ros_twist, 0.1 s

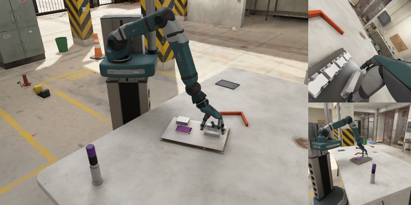R 344 508 55, 16 -6 -99, 29 96 -1, 62, tips 15 -6 124, 15 99 125, 6 44 74. Base. Camera 1451 352 815, -87 -10 -48, -10 99 -4

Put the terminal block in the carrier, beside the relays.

twist: {linear: {x: 0.000, y: 0.002, z: -0.044}, angular: {x: 0.03, y: -0.01, z: 0.00}}
gripper: {position: 0.062}
thumb: {thumb_x: 0.000, thumb_y: 0.000, thumb_z: 0.000}
index: {index_x: 0.000, index_y: 0.000, index_z: 0.000}
middle: {middle_x: 0.000, middle_y: 0.000, middle_z: 0.000}
cmd_vel: {linear: {x: 0.000, y: 0.000}, angular: {z: 0.00}}
